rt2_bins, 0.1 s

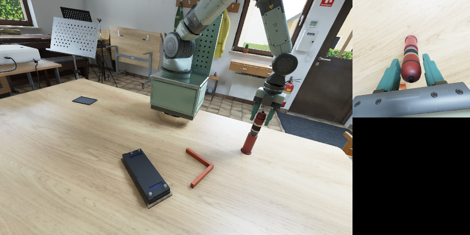R 136 402 171, 0 0 -100, 28 96 0, 46. Camera 804 250 458, -84 -25 -49, -35 93 12

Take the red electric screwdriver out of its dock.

0 128 128 123 128 128 128 131
